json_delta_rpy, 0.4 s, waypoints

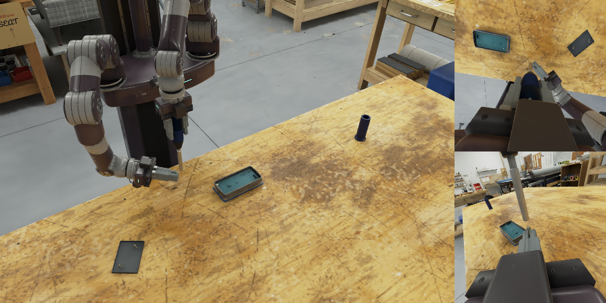R 399 -121 895, 61 78 -15, 79 -61 0, 3. L 413 -101 1079, 0 0 -100, 0 -100 0, 37. Base. Camera 1256 -453 1767, -65 41 -65, 53 85 0

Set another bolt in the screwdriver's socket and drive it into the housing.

{"right": {"position": {"x": 5.0, "y": 10.0, "z": 4.1}, "grip": 0.00}, "left": {"position": {"x": -0.1, "y": -0.1, "z": 1.1}, "rotation": {"roll": -0.5, "pitch": 0.2, "yaw": -0.5}, "grip": 0.29}, "base": {"forward": -0.1, "left": -0.6, "turn_left": 0.0}}
